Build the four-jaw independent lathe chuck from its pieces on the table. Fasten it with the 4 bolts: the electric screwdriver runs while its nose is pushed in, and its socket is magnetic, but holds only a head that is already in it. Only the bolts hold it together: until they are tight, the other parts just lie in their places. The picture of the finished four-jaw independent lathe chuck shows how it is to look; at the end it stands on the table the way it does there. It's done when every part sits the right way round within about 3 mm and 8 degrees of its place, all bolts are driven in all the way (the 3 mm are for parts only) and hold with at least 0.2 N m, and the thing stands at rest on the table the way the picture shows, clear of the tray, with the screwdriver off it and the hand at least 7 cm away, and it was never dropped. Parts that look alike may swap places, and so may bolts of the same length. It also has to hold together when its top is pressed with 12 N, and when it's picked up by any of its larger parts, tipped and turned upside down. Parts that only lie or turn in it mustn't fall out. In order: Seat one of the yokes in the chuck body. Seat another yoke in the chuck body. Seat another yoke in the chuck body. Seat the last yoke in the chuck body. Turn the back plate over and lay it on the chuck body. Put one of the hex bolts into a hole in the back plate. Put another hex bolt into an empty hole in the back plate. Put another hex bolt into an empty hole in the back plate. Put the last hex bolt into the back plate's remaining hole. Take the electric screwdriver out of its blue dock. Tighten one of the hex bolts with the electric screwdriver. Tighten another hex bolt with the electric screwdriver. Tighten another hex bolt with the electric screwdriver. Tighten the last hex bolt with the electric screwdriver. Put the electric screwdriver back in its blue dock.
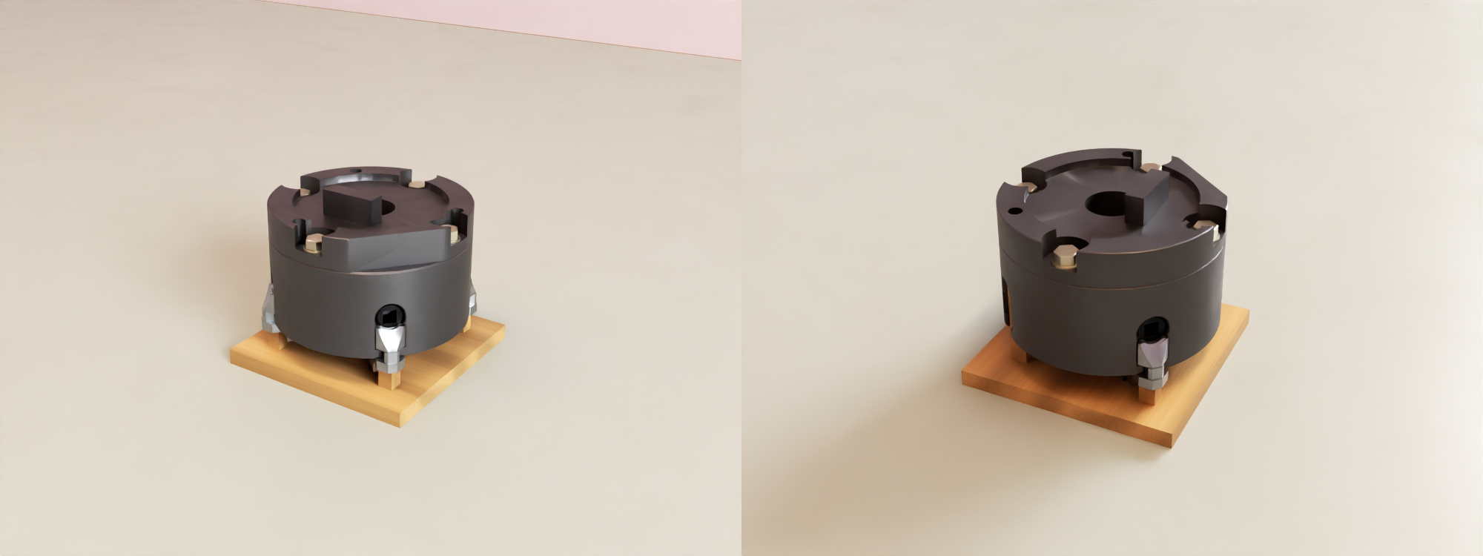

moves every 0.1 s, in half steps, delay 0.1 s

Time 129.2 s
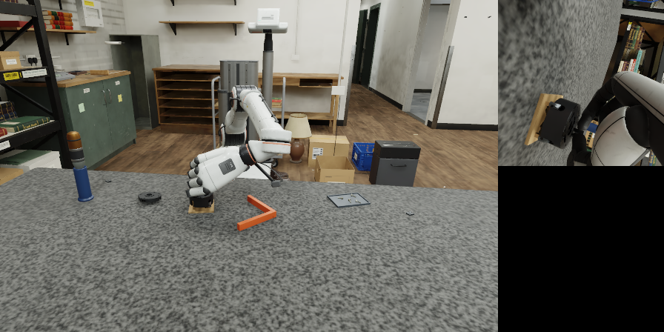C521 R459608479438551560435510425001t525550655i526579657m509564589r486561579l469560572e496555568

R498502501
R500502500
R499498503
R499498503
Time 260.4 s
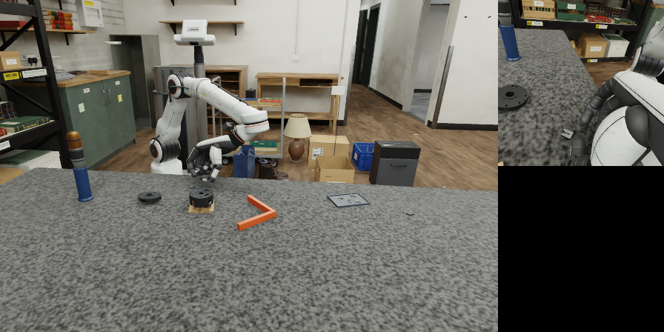C521 R455618516464587467425494566012t524543655i525590657m509562606r486557593l469556585e433546588

R500504504496508502500
hold
hold
R498498501
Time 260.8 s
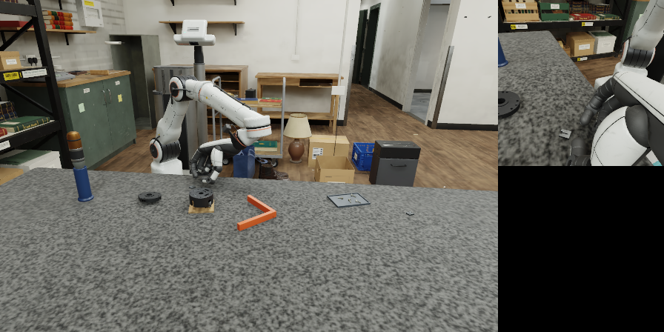C521 R455620517459585467431495572012t524543655i525590657m509562606r486557593l469556585e434547586

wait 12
R496500500
R495502498
R491502496
R491502496499498498500
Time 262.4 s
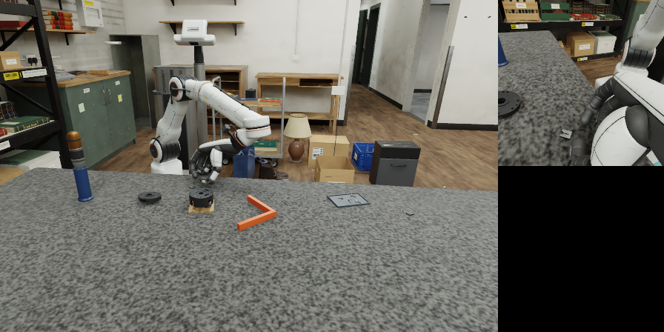C521 R455620516460585467431495572012t524543655i525590657m509562606r486557593l469556585e434547586

R491504496
R491504496500498500500
R491504496
R491502496
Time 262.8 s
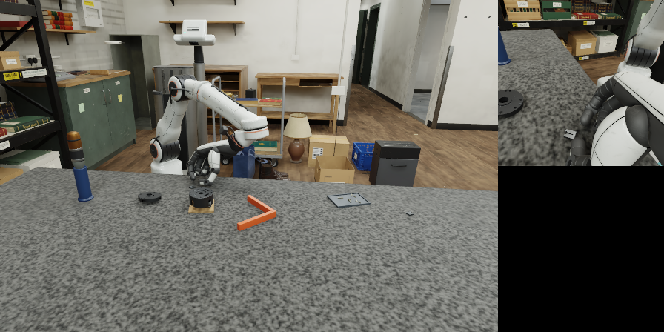C521 R453621515460585466430496571012t524543655i525590657m509562606r486557593l469556585e433547586

R491502496
R491504496500498500500
R493506495
R494504497
